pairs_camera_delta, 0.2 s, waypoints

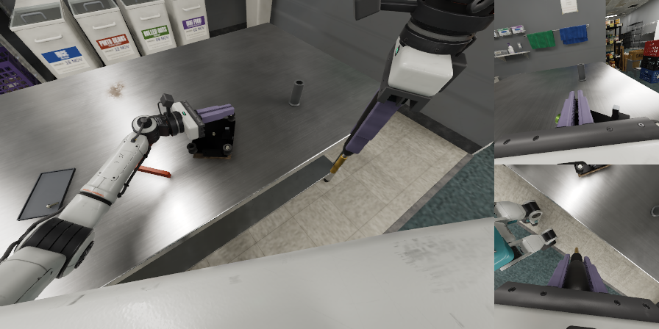R 211 -50 351, 0 56 83, 48 -73 49, 34. L -61 -184 614, 81 -35 46, 56 69 -46, 8. Camera 482, 0 -56 -83

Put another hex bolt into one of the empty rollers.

R: position x=+0 y=+0 z=-1 grip=-10 | L: position x=+4 y=+1 z=+0 rotation rx=-0.3 ry=-0.2 rz=+0.2 grip=-8
